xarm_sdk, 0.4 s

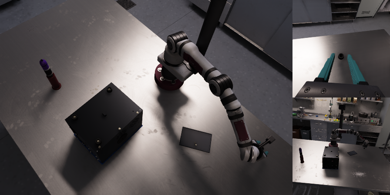R -19 576 50, -68 20 -71, 28 96 0, 42. Camera 618 413 1078, -35 -33 -88, -73 68 4
arm.set_servo_cartesian([-19.3, 575.7, 49.6, 179.7, -45.1, 163.9])
arm.set_gripper_position(447)

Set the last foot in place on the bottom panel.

arm.set_servo_cartesian([-25.9, 578.2, 37.9, 179.7, -45.1, 163.8])
